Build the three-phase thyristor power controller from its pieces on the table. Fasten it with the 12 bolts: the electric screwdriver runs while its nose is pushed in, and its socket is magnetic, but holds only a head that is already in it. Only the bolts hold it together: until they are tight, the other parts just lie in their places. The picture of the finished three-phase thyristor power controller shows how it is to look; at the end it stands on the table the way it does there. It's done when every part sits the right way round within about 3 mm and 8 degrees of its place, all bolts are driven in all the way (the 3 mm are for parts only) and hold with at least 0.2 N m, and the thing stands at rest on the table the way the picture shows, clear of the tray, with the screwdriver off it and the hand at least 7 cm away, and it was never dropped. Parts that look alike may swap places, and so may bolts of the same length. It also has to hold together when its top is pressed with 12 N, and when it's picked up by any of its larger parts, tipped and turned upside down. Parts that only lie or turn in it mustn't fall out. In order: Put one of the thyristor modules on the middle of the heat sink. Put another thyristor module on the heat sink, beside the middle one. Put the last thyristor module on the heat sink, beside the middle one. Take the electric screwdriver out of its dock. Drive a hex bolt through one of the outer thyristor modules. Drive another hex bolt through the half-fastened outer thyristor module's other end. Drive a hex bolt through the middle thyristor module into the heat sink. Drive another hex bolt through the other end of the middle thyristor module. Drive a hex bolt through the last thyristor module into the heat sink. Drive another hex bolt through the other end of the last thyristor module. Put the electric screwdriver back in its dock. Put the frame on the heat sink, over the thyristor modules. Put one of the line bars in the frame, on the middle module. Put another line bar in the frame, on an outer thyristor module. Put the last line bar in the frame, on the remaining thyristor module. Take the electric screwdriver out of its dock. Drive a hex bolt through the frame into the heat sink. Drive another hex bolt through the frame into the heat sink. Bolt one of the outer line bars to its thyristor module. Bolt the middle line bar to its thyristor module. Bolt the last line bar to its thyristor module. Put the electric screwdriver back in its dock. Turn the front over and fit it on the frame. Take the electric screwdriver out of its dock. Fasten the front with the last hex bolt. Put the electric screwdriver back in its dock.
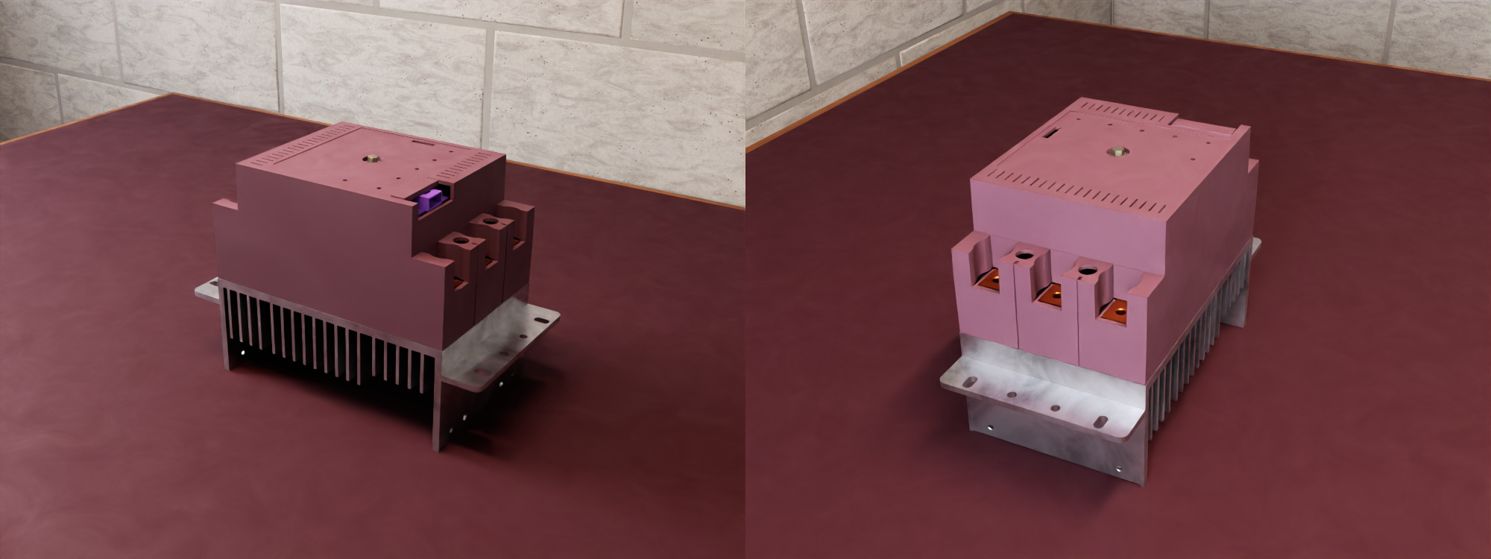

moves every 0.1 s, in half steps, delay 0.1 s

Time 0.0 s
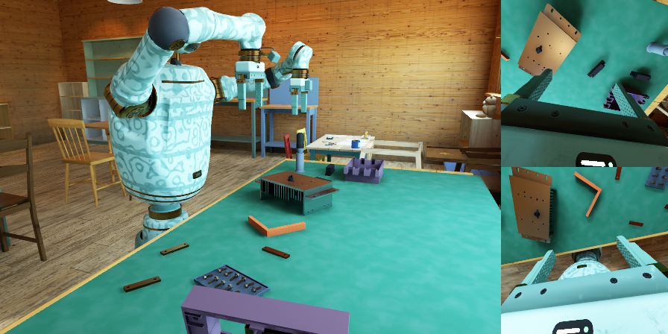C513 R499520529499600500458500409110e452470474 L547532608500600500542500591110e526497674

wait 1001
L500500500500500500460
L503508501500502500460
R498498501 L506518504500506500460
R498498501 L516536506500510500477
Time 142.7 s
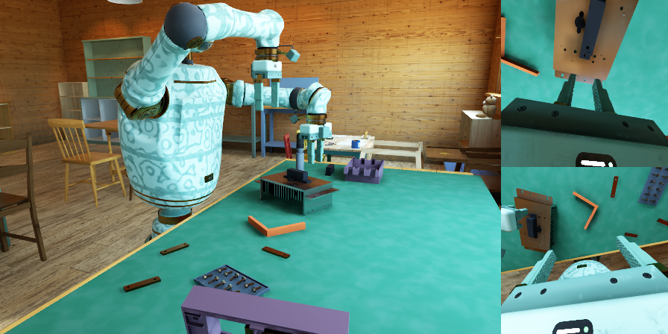C513 R510520516499600500458500409110e463470462 L553568553500600499578500562034e549519626

L507504527500488500500
L516508548500478500500
L524512566500470500500
L526514580500462500500
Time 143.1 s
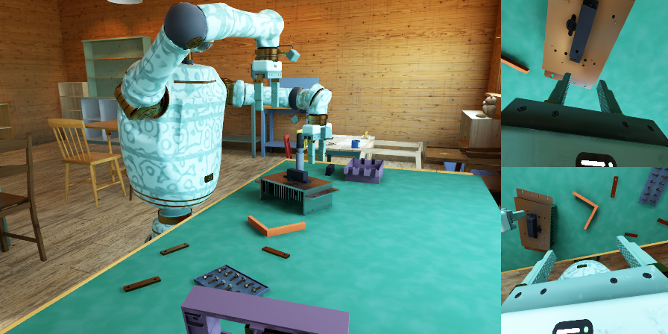C513 R510520516499600500458500409110e463470462 L556570561500600499570500572048e548519632

L528514590500456500500
L529514594500456500500
L532514595500456500500
L533514597500456500500
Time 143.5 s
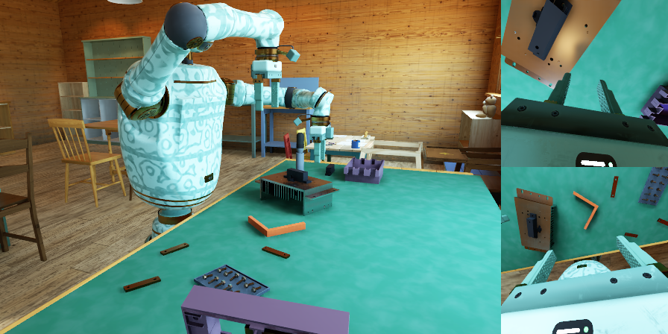C513 R510520516499600500458500409110e463470462 L563573581501600499543501590048e544519649

L530514596500458500500
L528516595502458499500
L529516592503456501500
L531516593500456500500
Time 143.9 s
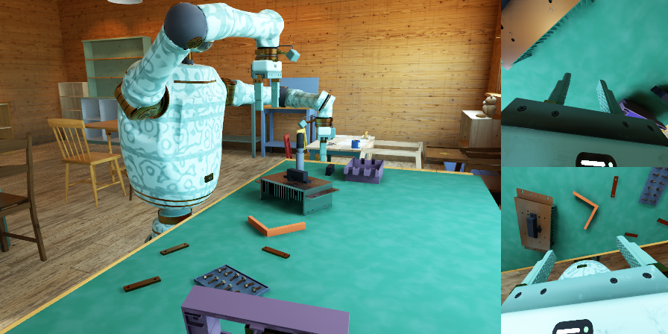C513 R510520516499600500458500409110e463470462 L570577602501600499511501599048e536518665

L532514595500456500500
L532512595500456500500
L532512595500458500500
L531514598502458499500
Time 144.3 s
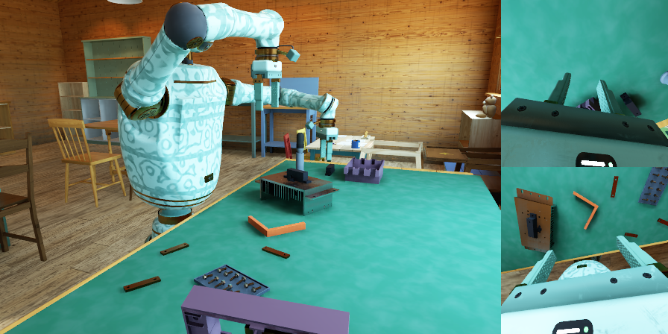C513 R510520516499600500458500409110e463470462 L578580623500600499477501597048e529517675

L531514598502456499500
L528514595502456499500
L527516593500456500500
L529518592499456498500
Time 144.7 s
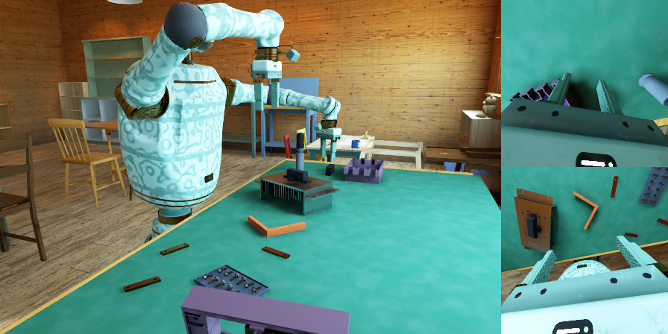C513 R510520516499600500458500409110e463470462 L585584645500600500446500584048e523516680

L530518596501456497500
L532518595502458499500
L530516591502458499500
L528514580502462499500
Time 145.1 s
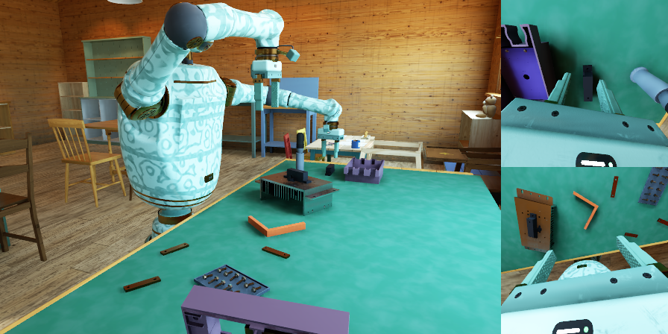C513 R510520516499600500458500409110e463470462 L592588666500600500421500561048e522517681

L523510564502470499500
L516508543501480497500
L508504525501488497500
L504500509
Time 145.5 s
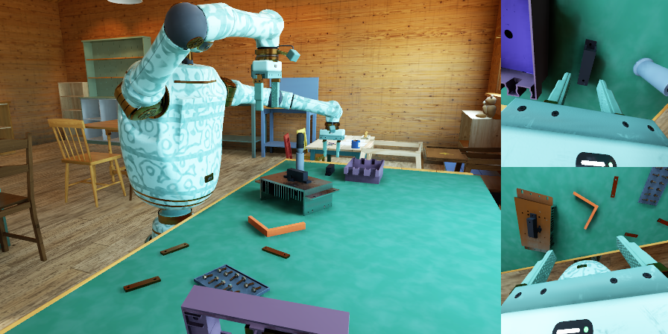C513 R510520516499600500458500409110e463470462 L597590679501600500410501543048e525519678

hold
L499498498500500500500
hold
hold
L500500500
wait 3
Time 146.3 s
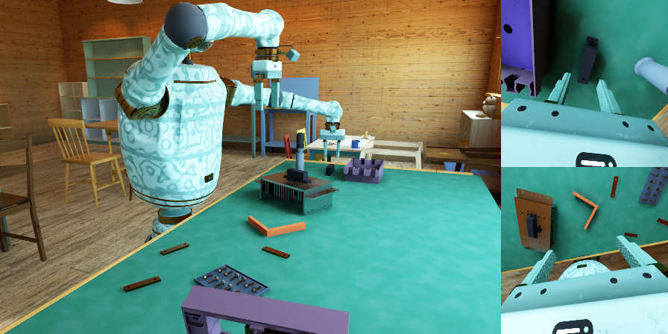C513 R510520516499600500458500409110e463470462 L597590679501600500409501542048e526520677

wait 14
L500502500
L498508501
L498522501
L498536501
L498544501501500502500
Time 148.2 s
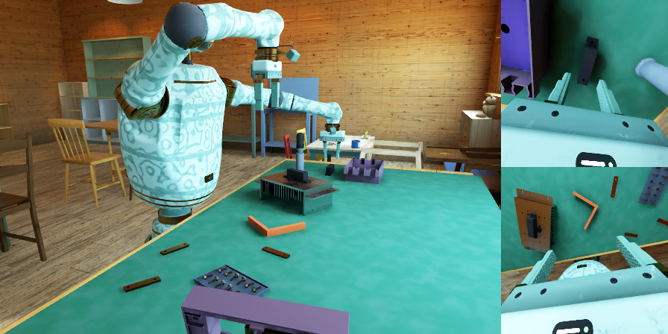C513 R510520516499600500458500409110e463470462 L597593680501600500409501542048e526521677

L498544501
L496538502
L498530501
L500520500
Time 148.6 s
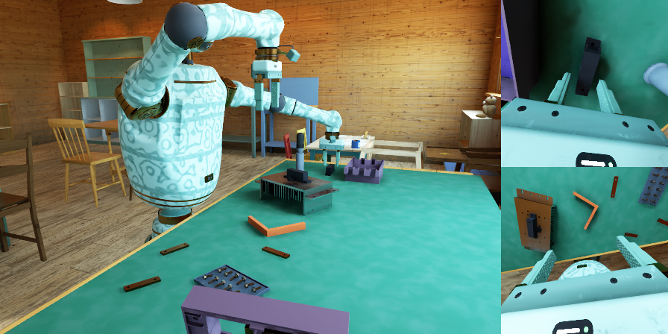C513 R510520516499600500458500409110e463470462 L597603680500600501409500542048e528525674

L500512500
L498506501
hold
hold
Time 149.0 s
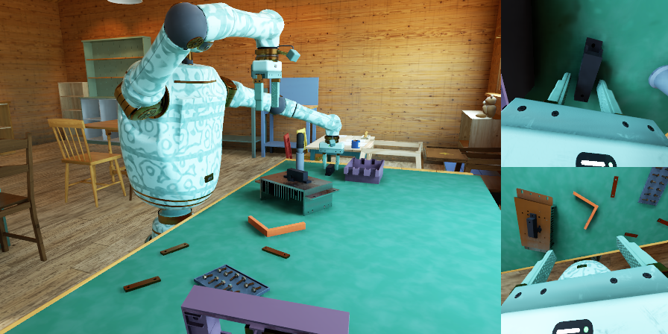C513 R510520516499600500458500409110e463470462 L597606680500600501409500542048e529527673

L500498500
L500498500500500500460
L500498500500500500460
L500498500500500500463
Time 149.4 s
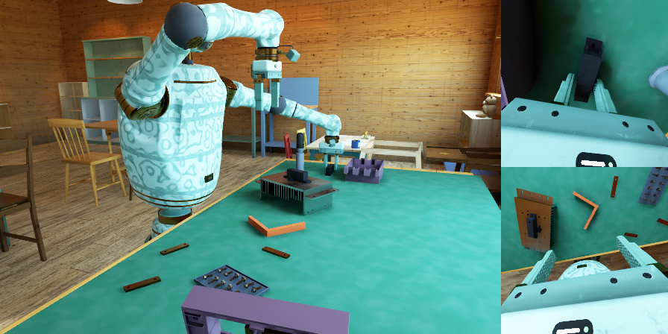C513 R510520516499600500458500409110e463470462 L597606680500600501409500542024e529527673

hold
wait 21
R499500503502500499500
R496504506506500499500
R494508511512500502500e499508492
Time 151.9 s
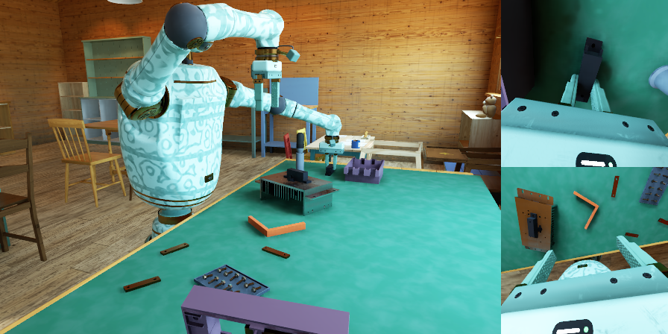C513 R510520517499600501458501409110e463470462 L597606680500600501409500542023e529527672

R494512518516500502500
R492514523520500502500e498516486
R491514530526500504500e495520483
R487512536532502504500e493526479
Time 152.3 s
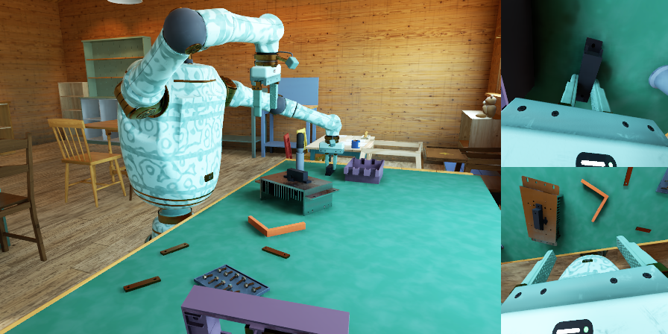C513 R509523521497599515458512410110e463473459 L597606680500600501409500542023e529526672

R486510543537506506500e492532475
R486506548543510508500e491534473 Le502494499
R485498552547514508500e487538471
R487486556552518510500e485540470
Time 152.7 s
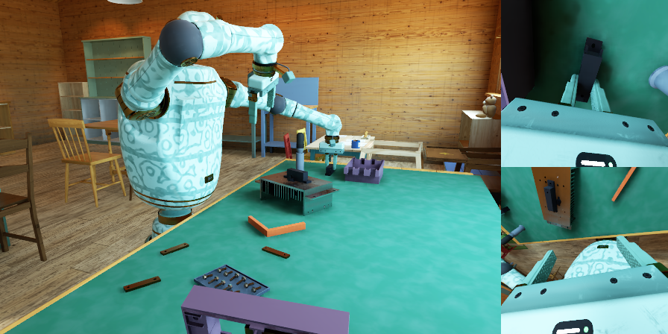C513 R506525531495590543452535420110e461479454 L597606680500600501409500542023e529526673

R490476557557524517500e483544470
R498460555561532522500e481544471 Le500498500
R508444549566540526500e478548470
R519428540568546532500e476544473
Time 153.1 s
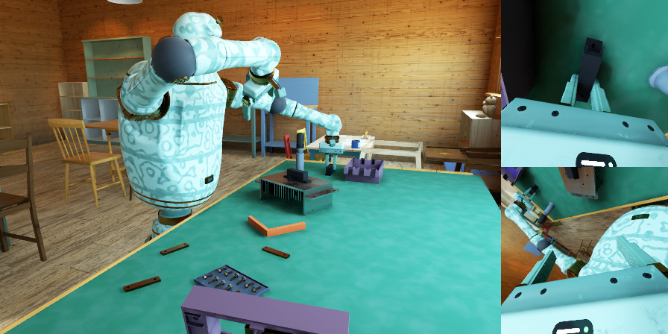C513 R506518543498563578432556453110e458488448 L597606680500600501409500542023e529526673

R534416524570552542500 Le498502501
R554404503575556553500e478542479
R570402481579558562500
R582402458582560569500
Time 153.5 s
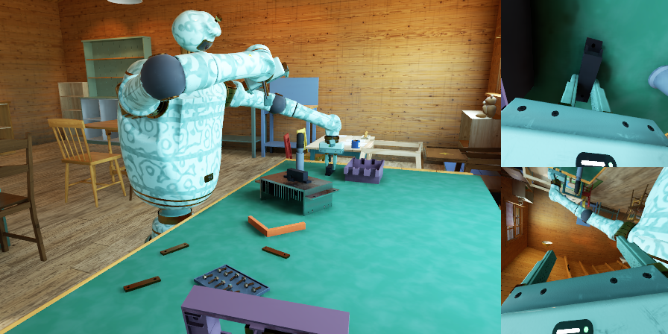C513 R515498547521517596408536514110e453497443 L597606680500600501409499542023e529526672

R591412433588558578500
R598430408592556582500
R597458387593554584500
R589488373595552585500
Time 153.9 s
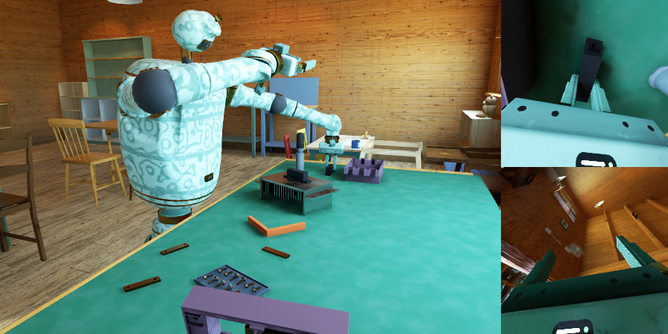C513 R536482530562483577425458551110e449504440 L597606680500600501409499542023e529526672

R575518366597552585500
R559548364596552583500e481534491
R539574368594550582500
R520596378590550579500e480528493
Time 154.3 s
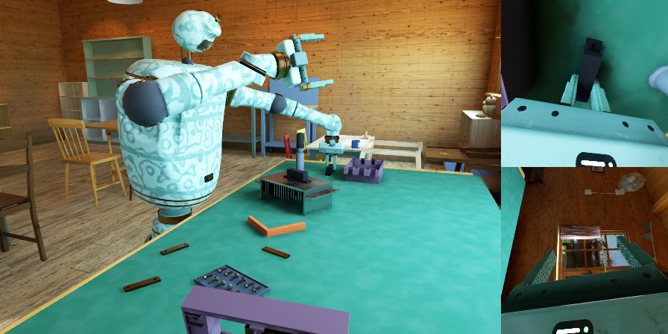C513 R551489500594493534488401512110e445510438 L597606680500600501409500542023e529526672

R496608393584552575500e482528494
R474614409576552572500e481522495
R456614423569552569500e481518497
R439610439561552567500e481516497
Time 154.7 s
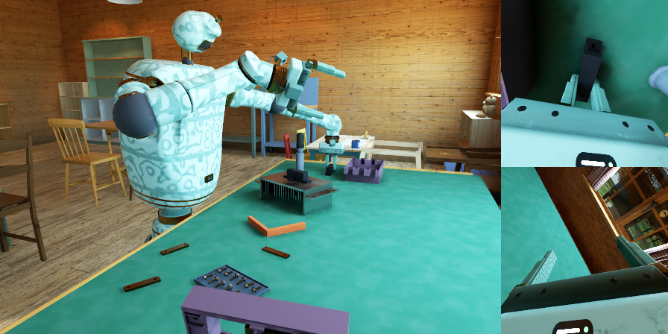C513 R548513478594535505532421447110e440515437 L597606680500600501409500542023e529526672

R428602453553548562500e483514496
R421590462545546559500e483512496
R416578471537542556500e486512497
R414562478530538550500e486510497
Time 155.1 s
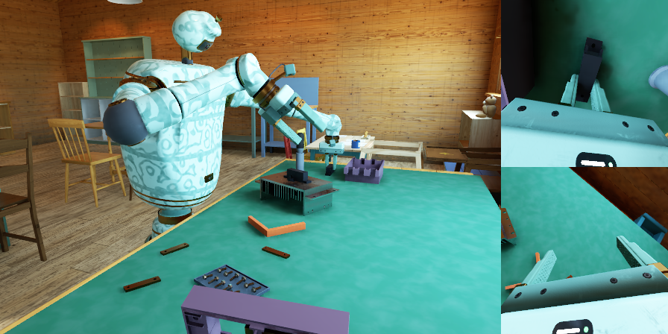C513 R532535468569572497533466412110e435519436 L597606680500600501409500542023e529526672

R419552483524534546500e487510499
R424540485520530541500e489508500
R429532487514526538500e491506499
R437526490510522533500e491506499
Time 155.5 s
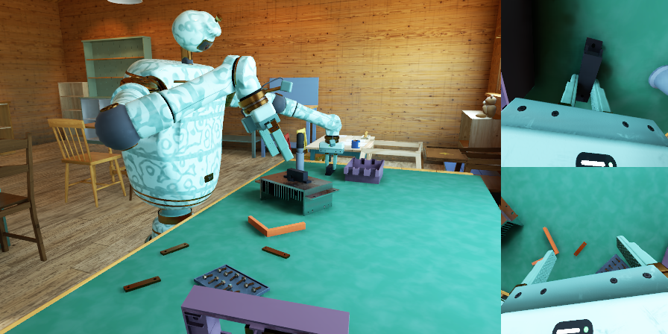C513 R514546465541591498517491402110e431521436 L597606680500600501409500542023e529526672

R446516491507518527500e493504499
R453512492506516524500e493502499
R462508492503512518500e496502500
R472504495502510514500
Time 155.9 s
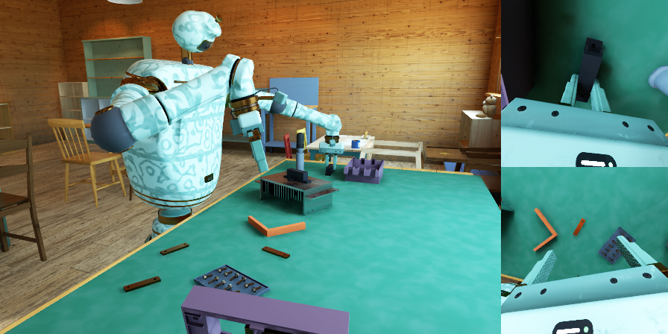C513 R503549463523597499504498400110e429522436 L597606680500600501409500542023e529526672

R479504496502506510500e498502501
R486502497501504506500
hold
hold
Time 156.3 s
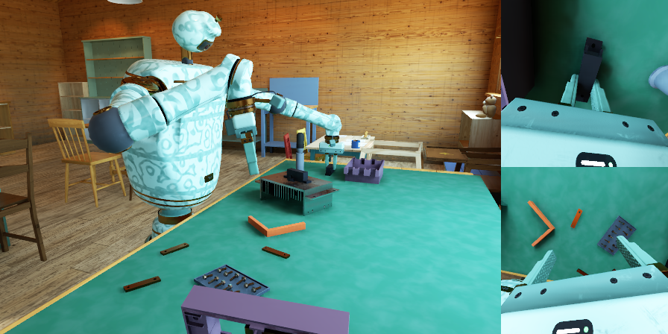C513 R499550462517599499500499400110e428522436 L597606680500600501409500542023e529526672

hold
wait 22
L498494501
L498488501
R497498499 L499476498500502500500
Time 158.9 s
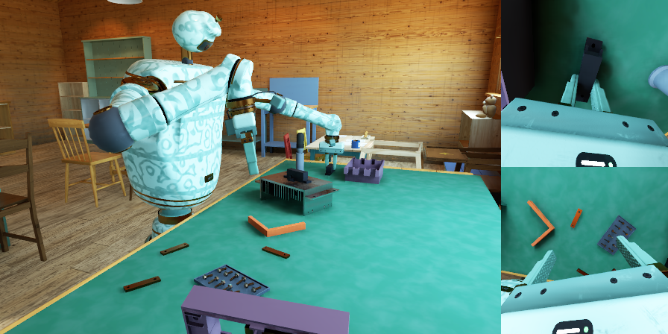C513 R499550462516599499500499400110e428522436 L597605680500600501409500542023e529526672

L500460496
L494452485500506500500
R497500499 L486450471498514501500
L476452454498524501500
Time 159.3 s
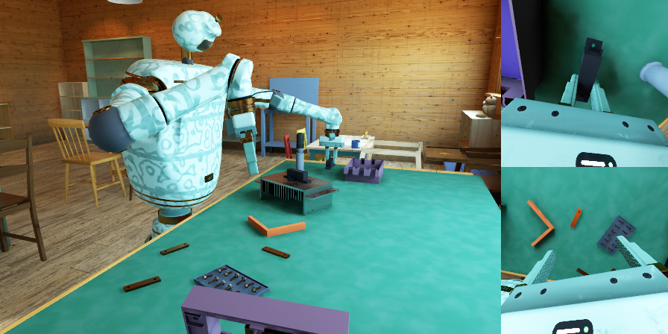C513 R499550462516599499500499400110e428522436 L596597677500600501411500546023e527522676

L465456434498532501500
L458458422498538501500
L453460416498540501500
L450464415499540503500
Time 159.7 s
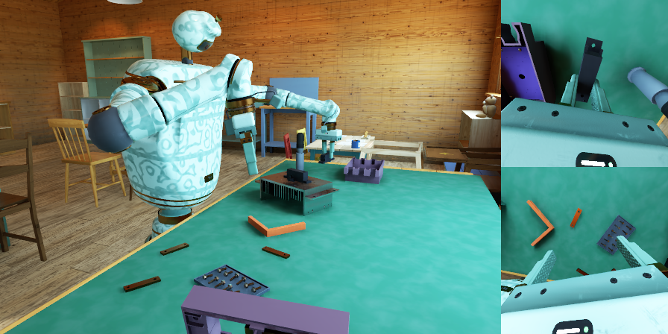C513 R499550462516599499500499400110e427522436 L588587663501600501426500567023e521517682

L452464414499542503500
L453464411499542503500
L453466411499542503500
L453466411498542501500
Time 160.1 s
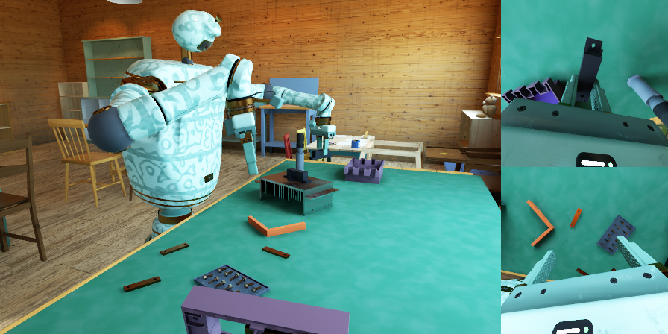C513 R499550462516599499500499400110e427522436 L578579644501600501450500586023e518514685

L455466410498542501500
L454468409499542503500
L453472411501542502500
L452478409500542500500e537500469
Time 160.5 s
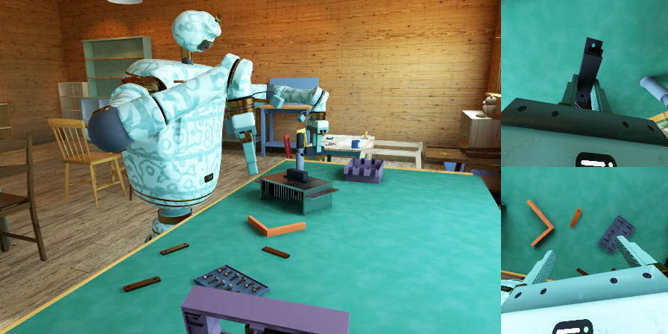C513 R499550462516599499500499400110e427522436 L567572624500600500480500598023e521515682

L451484406498542501500
L451492406499540503500
L451498406499540503500
L452502408498542501500
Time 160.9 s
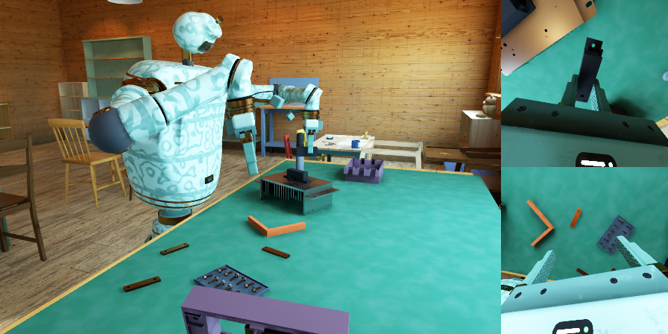C513 R499550462516599499500499400110e428522435 L556570604500600500511500599023e530516673

L452502408498542501500
L452502409500542500500
L455500410500540500500
L455498410498540501500
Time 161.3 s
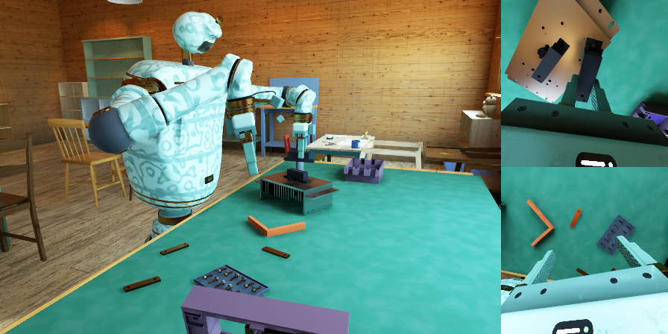C513 R499550462516599499500499400110e428522435 L546571583500600500542500591023e541518658

L452496409498542501500e529514409
L456504417498540501500
L463516429498538501500
L474526450500530500500
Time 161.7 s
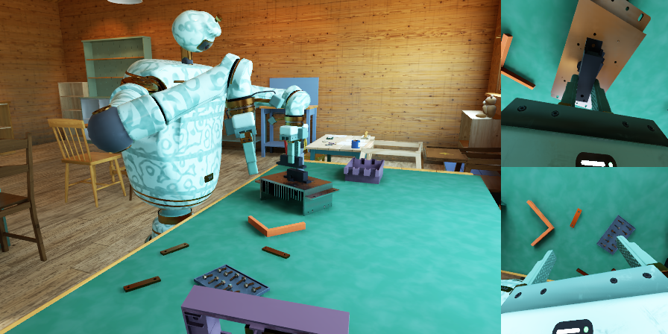C513 R498550462517599499500499400110e427522436 L536571564500600500568500573023e547520638

L484532472499522498500
L491528489497514499500
L497518497498506501500
L500508500
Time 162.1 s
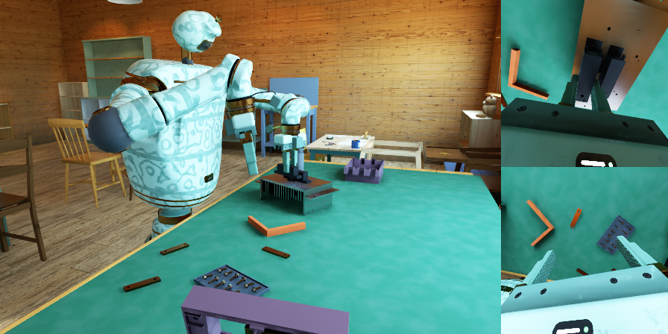C513 R499550462517599499500499400110e427522436 L532578559500600500578500562023e548526630

L500502500500500500500
hold
hold
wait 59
L498502501
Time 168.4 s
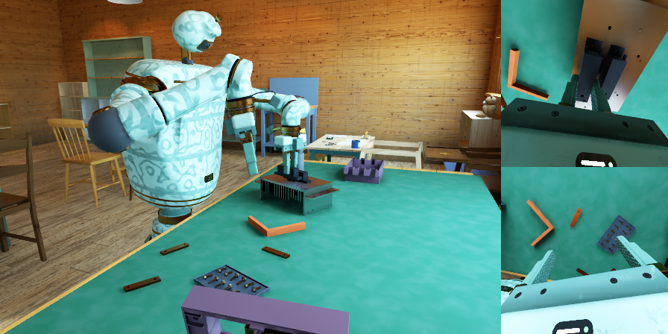C513 R499550462517599499500499400110e427522436 L533578558500600500578500562023e547527630

L500506500
L499512498
L499516498
L499516498
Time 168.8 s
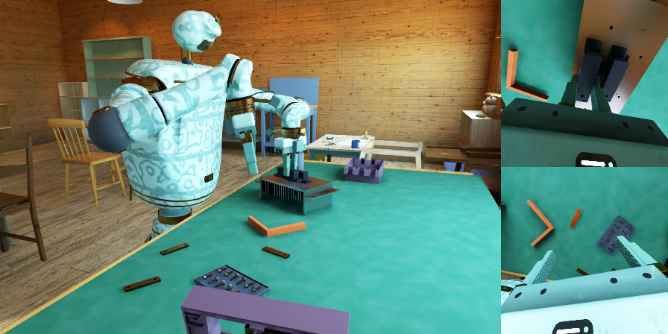C513 R499550462517599499500499400110e427522436 L532581558500600500578500562023e547528629

L500512500497500499500
L500510500
L498506501
L498504501
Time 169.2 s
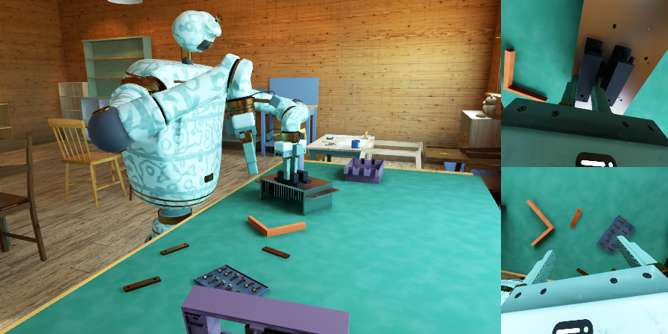C513 R499550462517599499500499400110e427522436 L533583558500600499578501562023e546531630

hold
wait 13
L498502501500500500514
L498502501500500500508
hold
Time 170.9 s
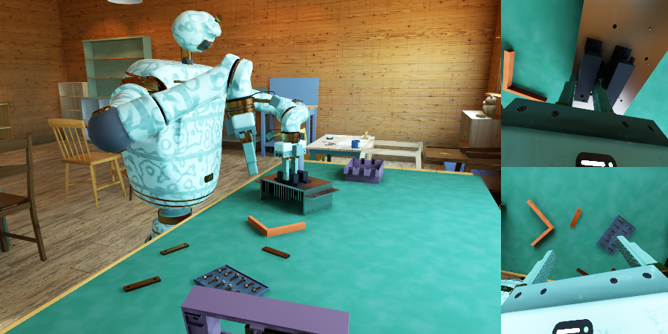C513 R498550462517599499500499400110e427522436 L532584558500600499578500562037e546531630

L500496500
L500490500
L498482501
L498470501e504486498
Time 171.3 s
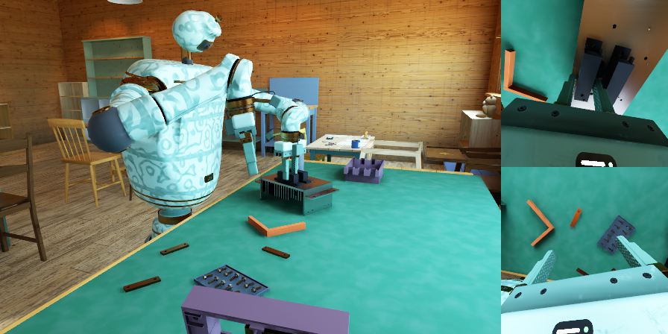C513 R499550462517599499500499400110e427522436 L532583558500600499578501562031e547530630

L500464500
L500462500
L500466500
L498478501
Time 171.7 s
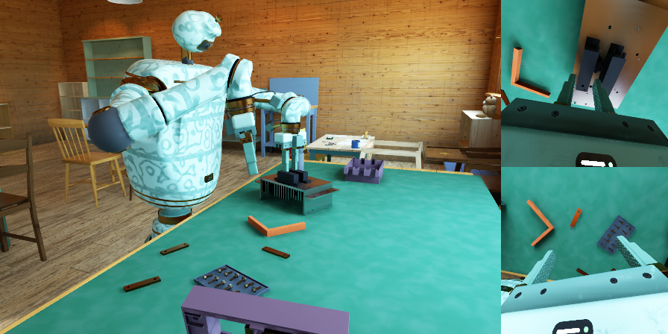C513 R499550462517599499500499400110e427522436 L533575558500600499578501562031e548526629

L498488501
hold
hold
hold
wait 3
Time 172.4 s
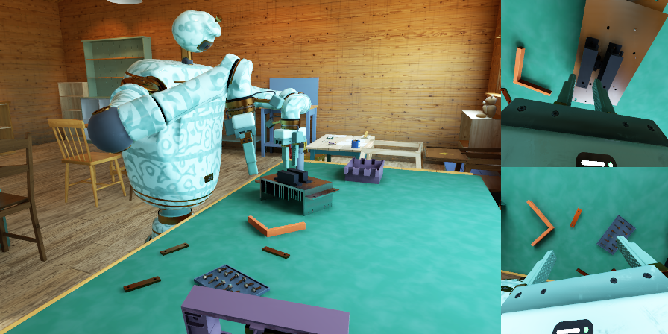C513 R498550462517599499500499400110e427522436 L532573558500600499578501562031e548523629

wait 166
R497500497501500502460
R492506491501500502460
R481512476500502500460
R467518460501504502489
R456524447502504504500
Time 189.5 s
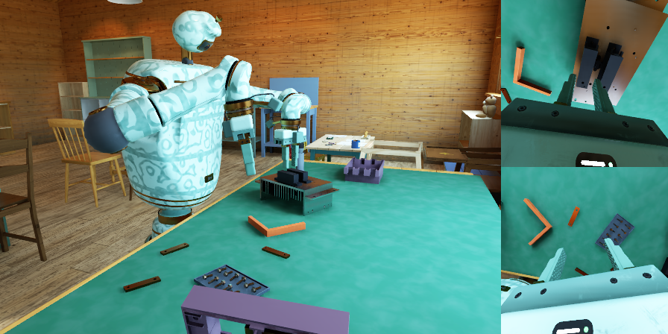C513 R496552459516599500500500400061e424522435 L532573558500600499578501562031e548523629

R448532435502506504500
R444534430502508504500
R442532427500506504500
R442530427500506504500
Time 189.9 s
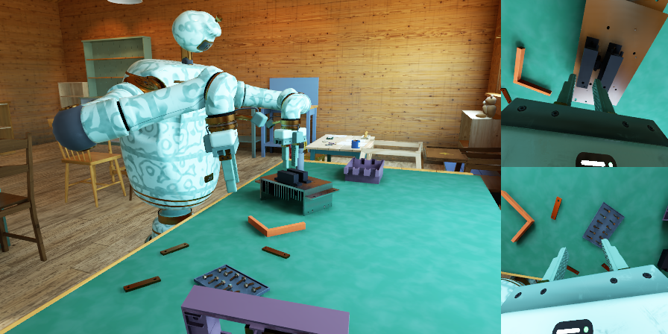C513 R486559446513599501495501400060e408520436 L532573558500600499578501562031e548523629

R441530428500506504500
R441532429499506503500
R443534429500508504500
R443534429500508504500
